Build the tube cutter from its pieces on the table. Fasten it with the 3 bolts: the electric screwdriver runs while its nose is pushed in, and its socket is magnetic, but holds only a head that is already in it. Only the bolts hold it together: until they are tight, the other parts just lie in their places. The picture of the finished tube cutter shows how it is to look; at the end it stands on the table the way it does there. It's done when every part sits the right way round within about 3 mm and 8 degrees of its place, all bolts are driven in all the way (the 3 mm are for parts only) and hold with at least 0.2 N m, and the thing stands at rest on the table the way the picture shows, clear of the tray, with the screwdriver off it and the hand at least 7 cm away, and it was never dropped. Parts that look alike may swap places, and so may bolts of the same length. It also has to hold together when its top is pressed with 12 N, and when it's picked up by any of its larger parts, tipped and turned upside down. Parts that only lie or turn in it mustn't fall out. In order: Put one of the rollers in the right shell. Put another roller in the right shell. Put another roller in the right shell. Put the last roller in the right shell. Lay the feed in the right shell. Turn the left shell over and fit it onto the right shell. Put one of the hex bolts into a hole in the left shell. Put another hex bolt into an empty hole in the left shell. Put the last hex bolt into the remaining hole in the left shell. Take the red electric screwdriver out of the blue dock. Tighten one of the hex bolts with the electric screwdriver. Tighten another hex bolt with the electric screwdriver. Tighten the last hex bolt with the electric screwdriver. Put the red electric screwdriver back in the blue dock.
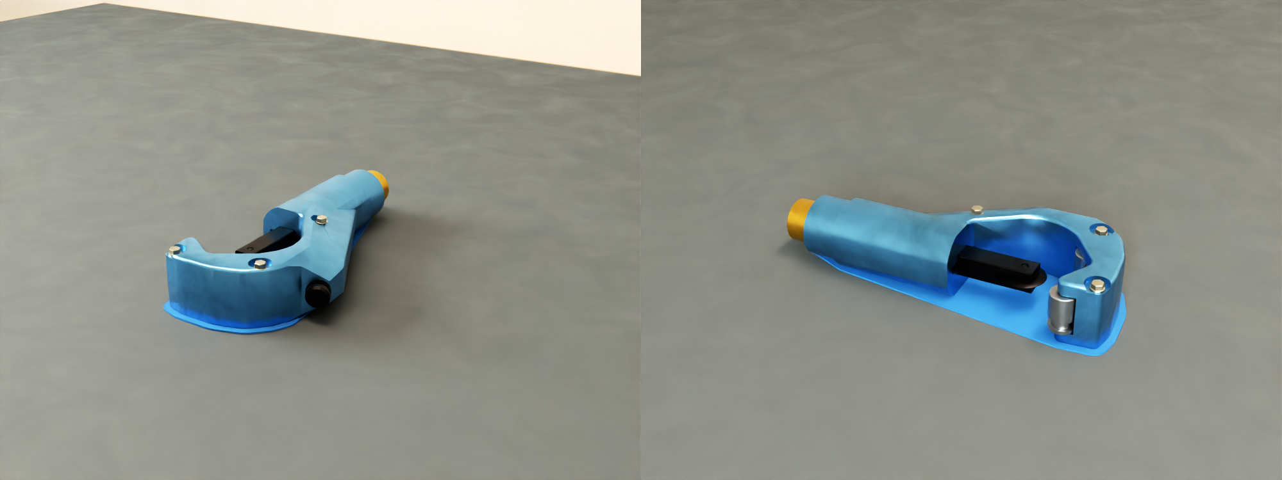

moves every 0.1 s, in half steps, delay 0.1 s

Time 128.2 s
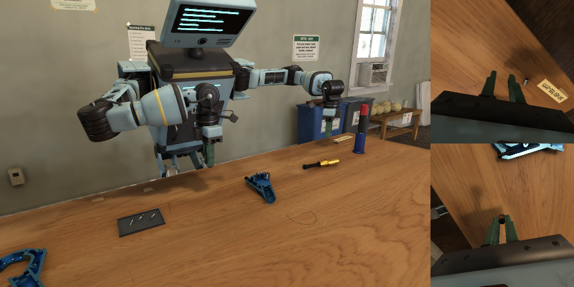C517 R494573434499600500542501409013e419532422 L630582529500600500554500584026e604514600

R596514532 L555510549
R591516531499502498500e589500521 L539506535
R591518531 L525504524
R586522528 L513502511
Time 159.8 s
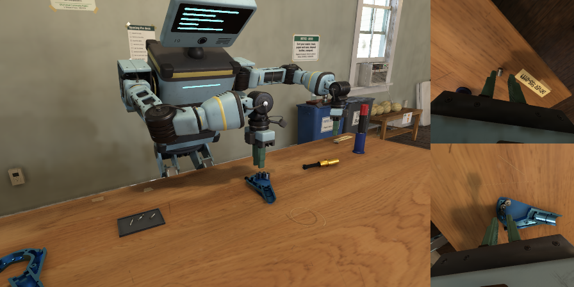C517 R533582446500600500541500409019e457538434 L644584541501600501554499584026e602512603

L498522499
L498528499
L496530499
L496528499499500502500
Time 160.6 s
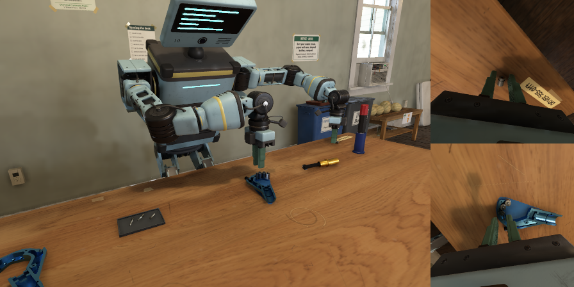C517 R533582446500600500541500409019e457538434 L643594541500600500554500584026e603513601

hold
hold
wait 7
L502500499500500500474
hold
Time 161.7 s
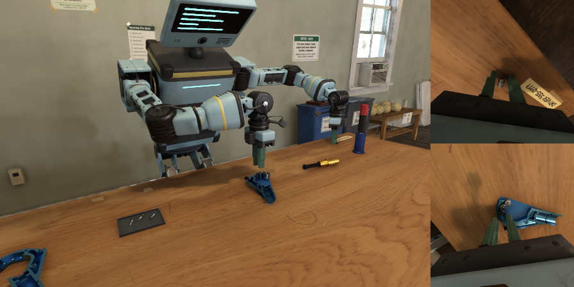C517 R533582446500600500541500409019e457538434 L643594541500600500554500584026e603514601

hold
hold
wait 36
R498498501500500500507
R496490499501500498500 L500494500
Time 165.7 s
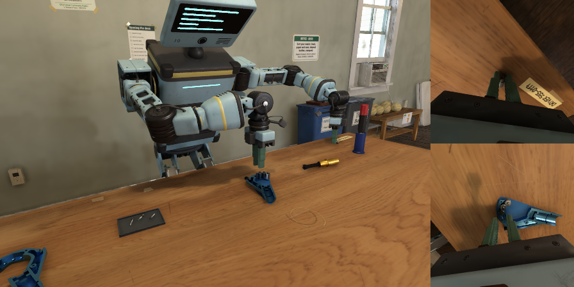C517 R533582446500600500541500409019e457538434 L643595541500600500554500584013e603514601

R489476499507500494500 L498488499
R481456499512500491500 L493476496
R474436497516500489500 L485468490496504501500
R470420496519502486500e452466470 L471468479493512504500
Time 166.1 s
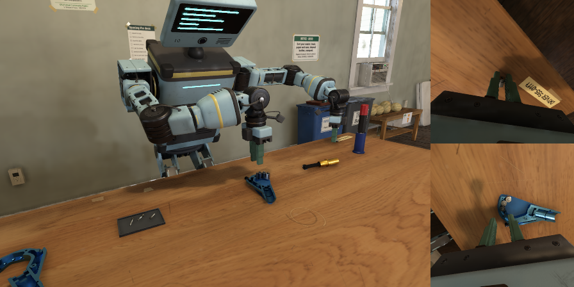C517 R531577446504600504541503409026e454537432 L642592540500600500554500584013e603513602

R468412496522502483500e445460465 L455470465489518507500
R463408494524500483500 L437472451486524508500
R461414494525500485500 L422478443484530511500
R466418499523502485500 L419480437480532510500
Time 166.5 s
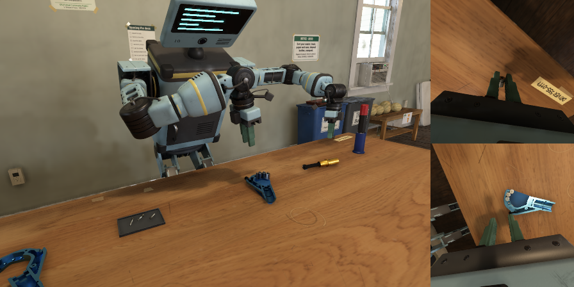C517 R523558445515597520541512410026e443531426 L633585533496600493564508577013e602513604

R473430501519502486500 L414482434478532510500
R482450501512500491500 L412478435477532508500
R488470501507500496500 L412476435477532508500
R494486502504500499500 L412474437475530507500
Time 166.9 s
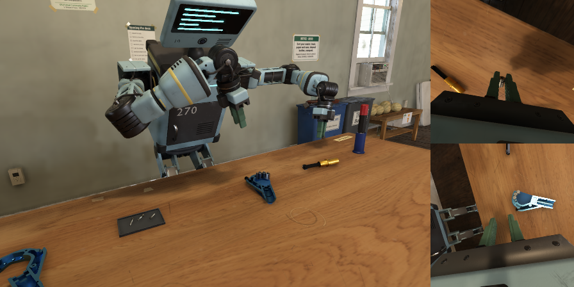C517 R517543445525591532542520411026e436529424 L615581519486597480579523557013e602512603

L411472439474530505500
L413474441474530505500
L416476442474530505500
L418474442474528503500
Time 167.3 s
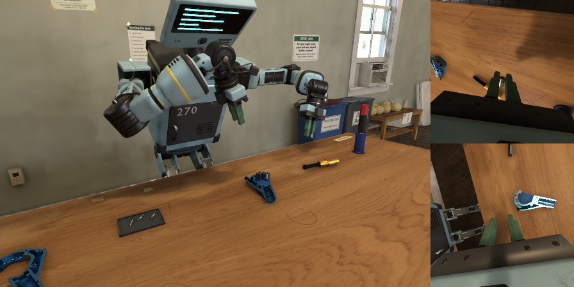C517 R517542445525591534542521412026e435529423 L596575506476592467588534532013e604513600

L420474441473526501500
L417474438473526499500
L414472434471526500500e517510450
L414474436471526500500
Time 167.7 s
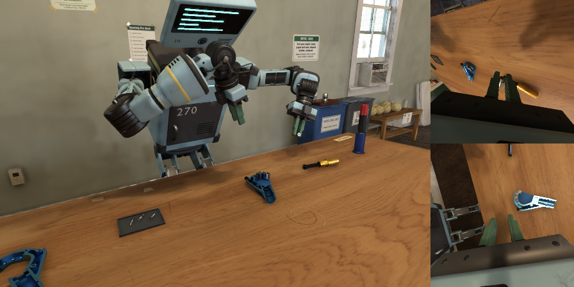C517 R517542445525591534542521412026e435529423 L578570493468584456592539506013e607516593

L417476440470524498500e516508444
L418474442470524496500
L419468439467524494500
L419472439468522496500
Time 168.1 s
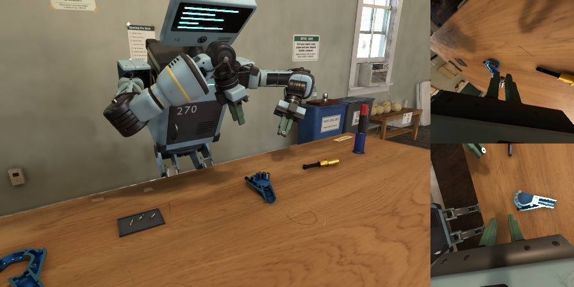C517 R517542445525591534542521412026e435529424 L559564479460574445592535480013e610518580

L417474440468520496500e508516423
L417478440467520494500
L420476441467520492500
L423474440467518492500
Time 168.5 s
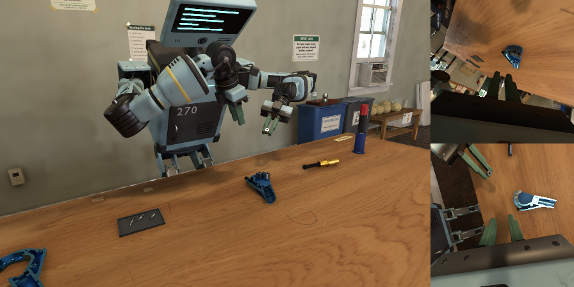C517 R517542445525591534542521412026e435529423 L541559466453561436588524458013e612522563

L428474443467514492500
L434476448469512494500
L442482454474510495500
L458488466482508495500e485518452
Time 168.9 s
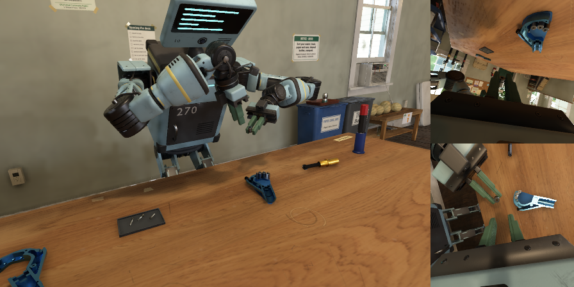C517 R517542445525591534542521412026e435529423 L525553453448548429583508444013e609529546

L474494480489504497500
R500500500 L487496491
L498500499
hold
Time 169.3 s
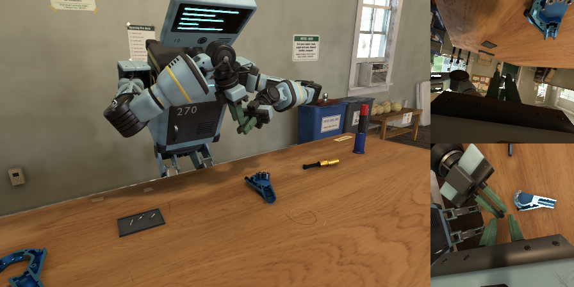C517 R517542445525591534542521412026e435529423 L519551448446542427581500441013e607532538

hold
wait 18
R501504502
R501508504
R500514506502500499500
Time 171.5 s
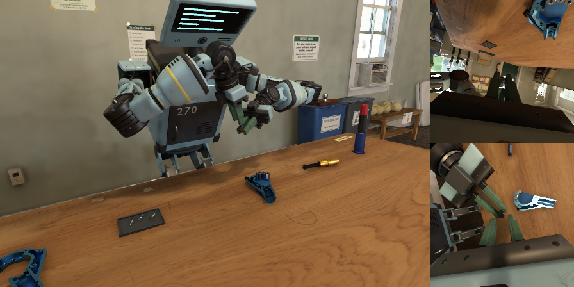C517 R517542445525591534542521412026e435529423 L519551448446542427581500441013e607532539

R500518506501498498500
R502518508
R504516507
R504516507
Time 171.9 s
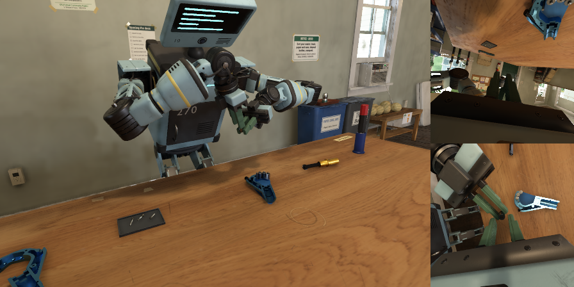C517 R517545447526590534543521412026e434532424 L519551448446542427581500441013e607532539

R504514505
R503508503
hold
R500502500
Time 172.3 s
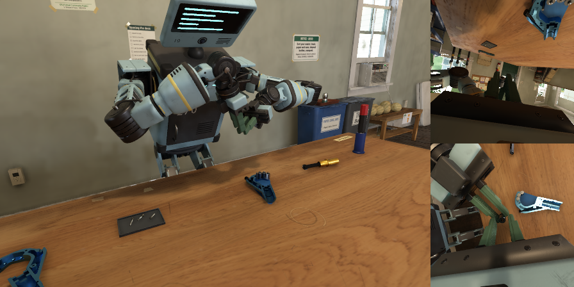C517 R518548448526590534543521412026e435533424 L519551448446542427581500441013e607532539

R500502500502500499474
R500500500
hold
hold
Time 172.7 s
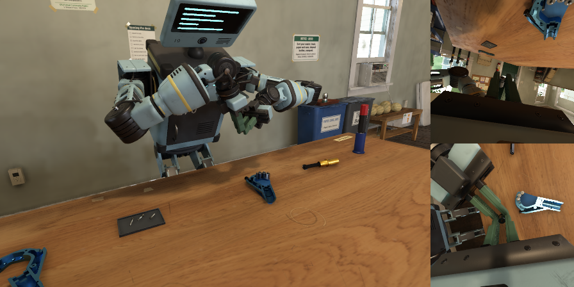C517 R518548448526590535543522412013e434534424 L519551448446542427581500441013e607532539

hold
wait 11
L500500500500500500515
L500500500500500500513
hold
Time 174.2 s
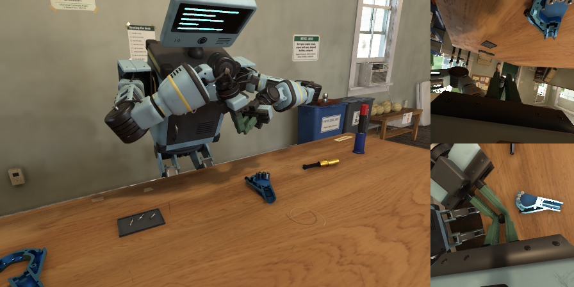C517 R518548448526590535543522412013e434534424 L519551448446542427581500441020e607532539

L500500500
hold
L502500501
L505498503
L509494512
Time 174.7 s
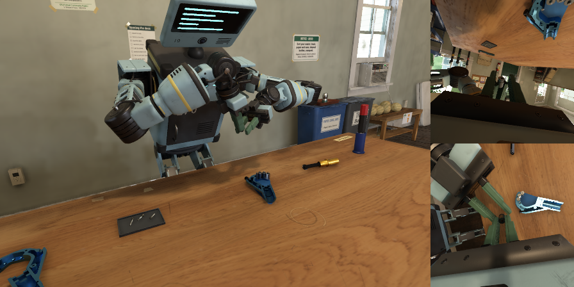C517 R518548448526590535543522412013e434534424 L519551448446542427581500441026e607532539

L516488521
L522484527502500501500
L524486529507496504507
L525494524516490512500
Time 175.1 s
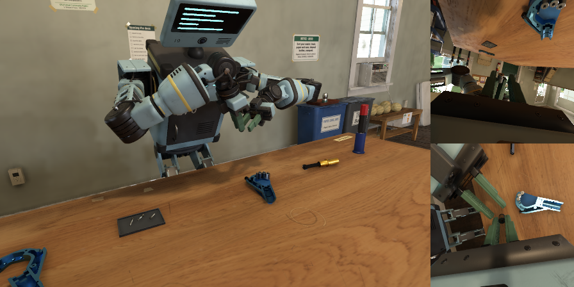C517 R518548448526590535543522412013e434534424 L522550451446542427581501441026e609529544

L528500517525484522500
L528504511535476528500
L529508507541470535500e504490514
R500504500498500501500 L528512503543468536500
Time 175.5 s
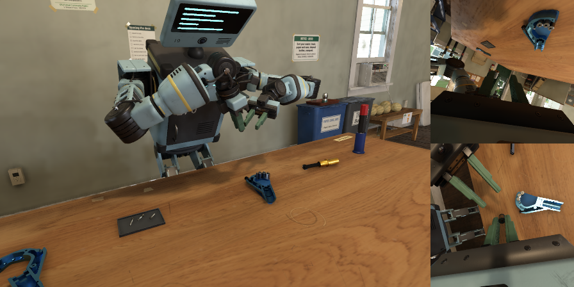C517 R518548448526590535543522412013e434534424 L528549456448547429585523453033e611527551

R502512499495498504500e502494499 L530514502545466535500
R510528497491496505500 L528514503542466534500
R515548496486494508500 L528512503540464533500
R522568496478490512500 L528514503539462531500
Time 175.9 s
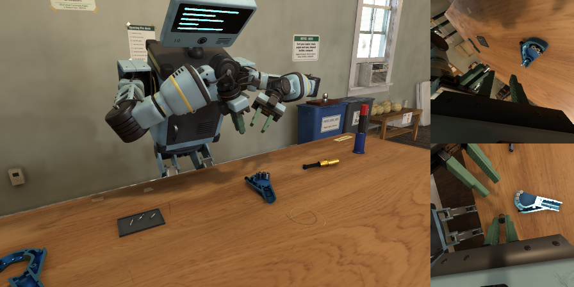C517 R519551448524592532544519412013e435533424 L534551457452556433582555487033e611525552

R529578494473488516500 L528512505539462531500
R531580492473486516500 L527514507540460533500
R530576490473488516500 L526516505540458533500
R526568491477490515500 L526514503538456531500
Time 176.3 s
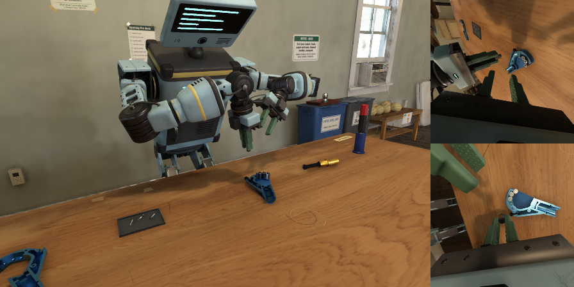C517 R524567446511598517550509414013e444535427 L540554459456565438564571529033e611526554

R521560492480490512500 L526514503537454529500
R515546494484492509500 L528514505538452527500e501492498
R512532497489494507500 L528514505537452527500
R508518498495498504500 L528512505534452526500
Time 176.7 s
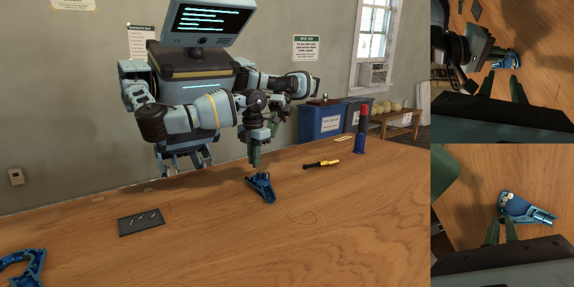C517 R529580445501600503556502417013e452536431 L546558460461573443532568566033e611525554

L528512505534452524500
L526510503532452525500
L528512503531450523500
L530514504531448523500e501492498
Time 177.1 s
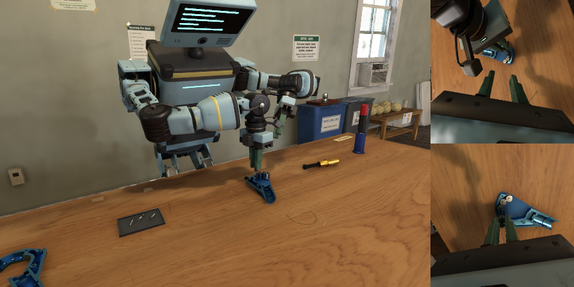C517 R530583444500600500556501417013e454536432 L551560461466579449497554584033e611525553

Re502492499 L528512505531446523500
L531514506531444521500
R502498499 L531512506530444519500
L529514507528444519500
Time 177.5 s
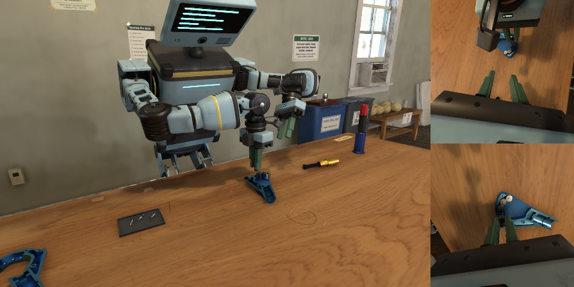C517 R530582444500600500556500417013e454535432 L558562462472585456451527583033e611523553

L528510505525446516500
L530512504525446514500
L530510504525442514500
L528512505525440514500
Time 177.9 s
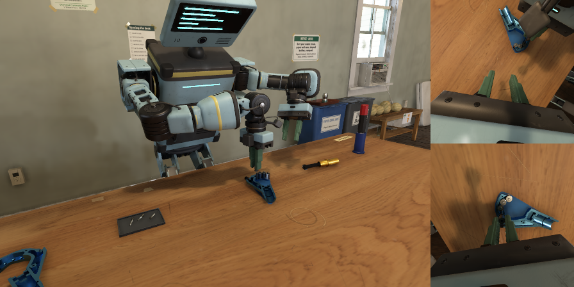C517 R530582444500600501556501417013e454535432 L564565463477590463419504558033e611523552

L528512505522440513500
L530512504522438513500
L530512502522438511500
L528512503521438509500e499494488
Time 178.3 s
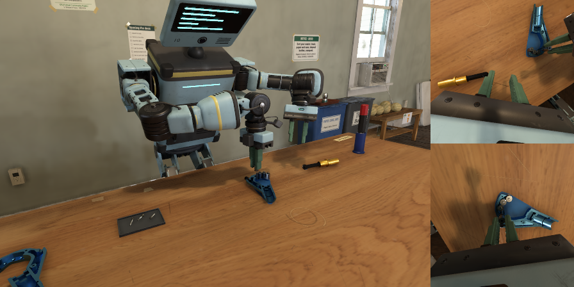C517 R530582444500600501556501417013e454535432 L571568464483594470402488516033e611524550

L528512505521438507500
L528512505518438505500
L526514505516440504500
L527512507516440504500
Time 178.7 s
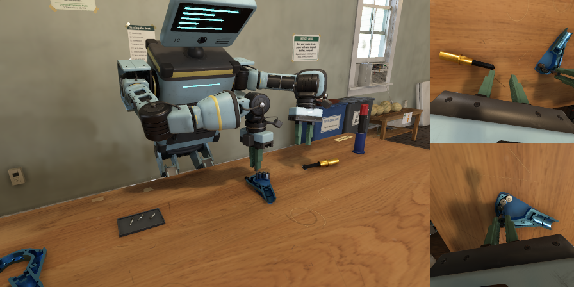C517 R530582444500600501556501417013e454535432 L577570464490597478407483468033e611523548

L527510509513438503500
L529510509513436501500
L531510508513434501500e500494492
L531510506512434499500
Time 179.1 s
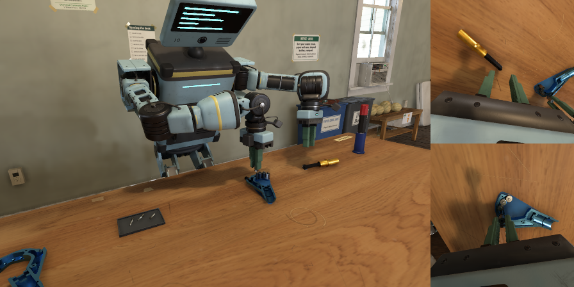C517 R530582444500600501556501417013e454535432 L583573466497599485432487428033e610524547

L529510507512434497500
L527510507510436497500
L527508507509438495500
L526506505507442494500
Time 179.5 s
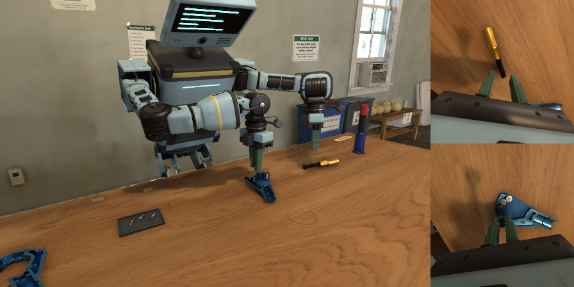C517 R530582444500600501556501417013e454536432 L589575467503600493474494404033e610524545

L524508506507446494500
L520508505505458495500
L513506503503472495500
L507504502501484498500
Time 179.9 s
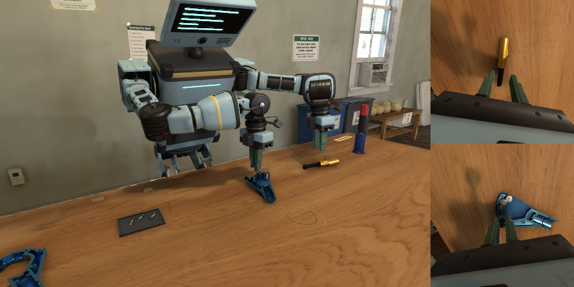C517 R530582444500600501556501417013e454536432 L595577468509600500513499401033e610524543

hold
hold
hold
hold
hold
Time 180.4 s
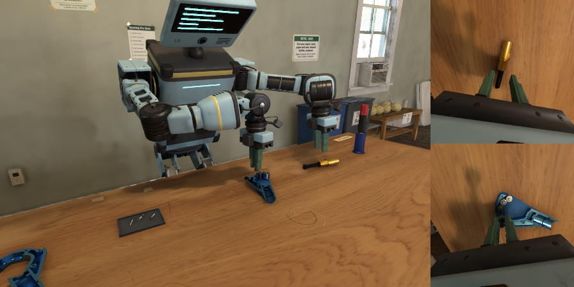C517 R530582444500600501556501417013e454536432 L596577469510600501520500402033e609525543

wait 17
R500502500
R502504501
R502506501
R502508499
R500510500
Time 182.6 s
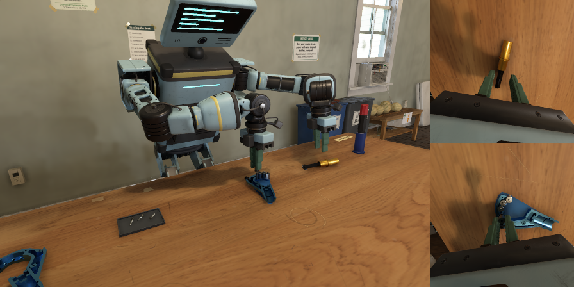C517 R531583445500600501556501417013e454536432 L596577469510600501520500402033e609525543

R500510500
R500510500
R500512500
R501512502
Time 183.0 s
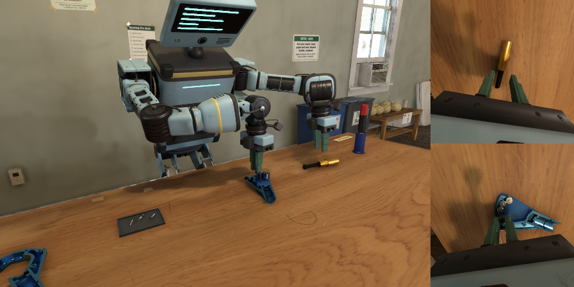C517 R531585444500600501556501417013e454537432 L596577469510600501519500402033e609525543

R501510502
R500510500
R500510500
R500510500
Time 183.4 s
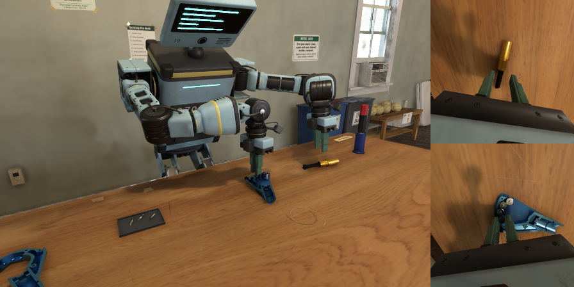C517 R531587444500600500556501417013e454538433 L596577469510600501519500402033e609525543

R501510502
R501510502
R500510500
hold
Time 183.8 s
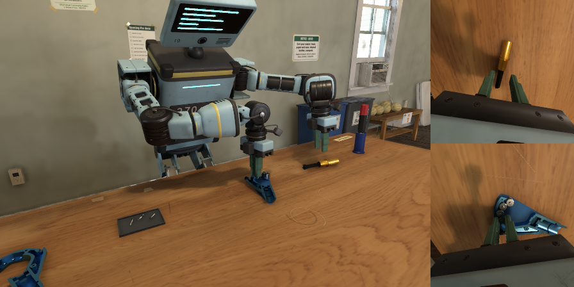C517 R530590444500600500556500417013e454539433 L596577469510600501519500402033e609525543

hold
hold
hold
Re504550524
R501502502500500500515
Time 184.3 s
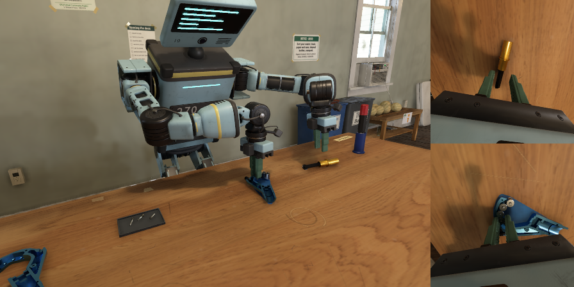C517 R531590444500600500557501418013e454540433 L596577469510600501520500402033e609525543

R501504502500500500505
hold
R499500498
hold
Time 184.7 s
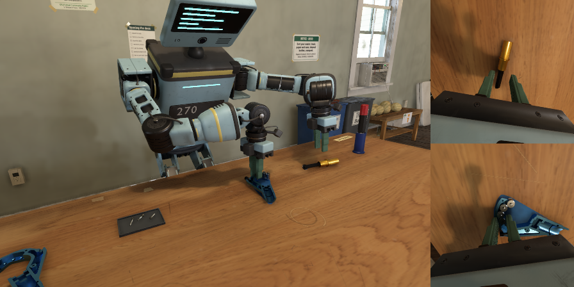C517 R531591445500600501557501418018e454546436 L596577469510600501520500402033e609524543

R499496498
R502492499
R502484499
R502478499
R502472499
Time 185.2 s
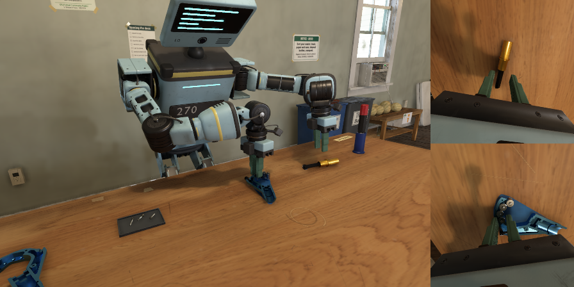C517 R531589444500600501557501418018e455545436 L596577469510600501520500402033e609524543

R501470502e506474490
R501476502
R500484500e502476491
R500492500
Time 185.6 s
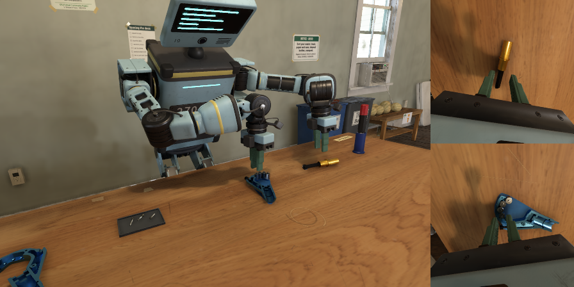C517 R531583444500600501557501418018e455541434 L596577469510600501519500402033e609525543

L500500500
hold
hold
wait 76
L502504499504500501500
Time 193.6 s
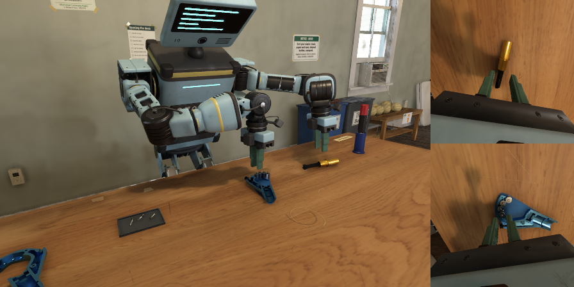C517 R531582444500600501557501418018e455539434 L596577469510600501520500402033e609524543

L503510497511500503500
L507516494520498505500
L509522494527496507500
L507528494534496509500
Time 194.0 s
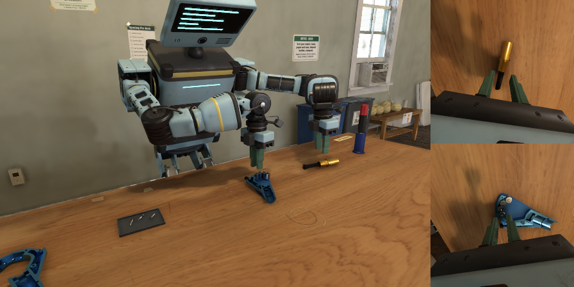C517 R531582445500600501557501418018e455539434 L596579468507599510520508402033e608525538

L507530496536498509500e474506435
L508530498529498507500e477498446
L507528502520498505500e484494465
L504526507
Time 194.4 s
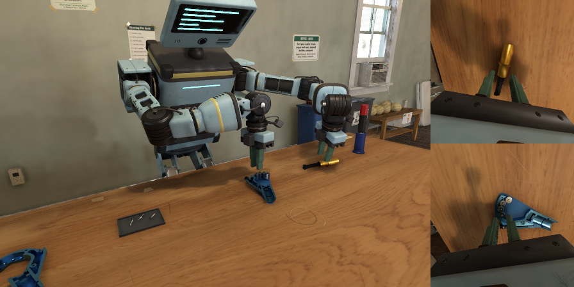C517 R531582444500600501557501418018e455540434 L598586467500594533521533408033e603526526

R500500500 L501526510
L501520510500500500500
L502516506
L501512502
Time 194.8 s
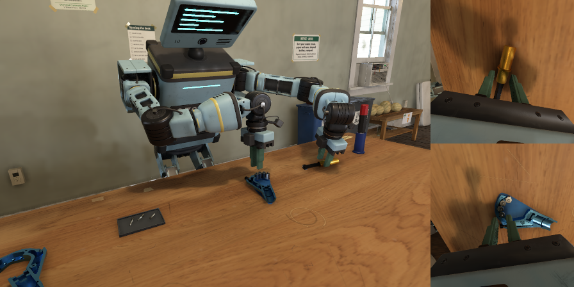C517 R531582444500600501557501418018e455540434 L599590469499593537521537409033e602527525

L501508502
hold
hold
hold
